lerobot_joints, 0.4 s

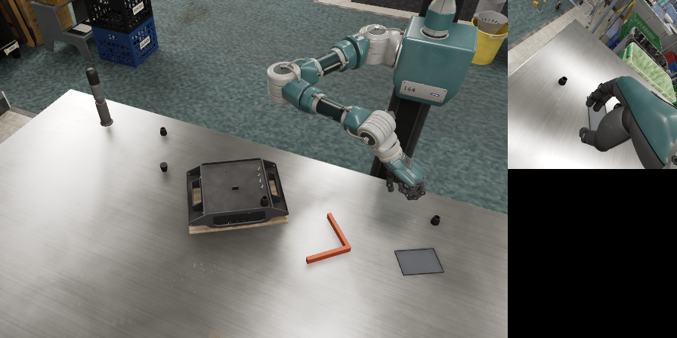R joints 85 38 -83 107 102 -61 -25, 464 32 152, -1 0 -100, 1 100 0, 36, tips 15 22 124, 24 72 125, 6 72 125, -10 40 66, -22 39 60. Torso joints 601. Base. Camera 1332 -39 1010, -65 -27 -71, -39 92 1
{"j1.pos": 85.1, "j2.pos": 38.0, "j3.pos": -82.6, "j4.pos": 106.6, "j5.pos": 102.2, "j6.pos": -61.1, "j7.pos": -24.6, "grip.pos": 37, "thumb_x.pos": 14.9, "thumb_y.pos": 21.8, "thumb_z.pos": 123.8, "index_x.pos": 23.7, "index_y.pos": 72.3, "index_z.pos": 125.3, "middle_x.pos": 6.1, "middle_y.pos": 72.5, "middle_z.pos": 125.1, "ring_x.pos": -10.1, "ring_y.pos": 40.2, "ring_z.pos": 65.9, "little_x.pos": -21.6, "little_y.pos": 39.0, "little_z.pos": 59.9, "t1.pos": 600.5, "forward.pos": 0.0, "left.pos": 0.0, "turn_left.pos": 0.0}

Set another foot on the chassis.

{"j1.pos": 83.4, "j2.pos": 28.7, "j3.pos": -80.7, "j4.pos": 100.1, "j5.pos": 108.3, "j6.pos": -67.6, "j7.pos": -39.8, "grip.pos": 37, "thumb_x.pos": 14.8, "thumb_y.pos": 21.8, "thumb_z.pos": 123.8, "index_x.pos": 23.7, "index_y.pos": 71.6, "index_z.pos": 125.3, "middle_x.pos": 6.1, "middle_y.pos": 72.5, "middle_z.pos": 125.1, "ring_x.pos": -10.1, "ring_y.pos": 39.8, "ring_z.pos": 66.1, "little_x.pos": -21.5, "little_y.pos": 39.0, "little_z.pos": 60.0, "t1.pos": 600.9, "forward.pos": 0.0, "left.pos": 0.0, "turn_left.pos": 0.0}
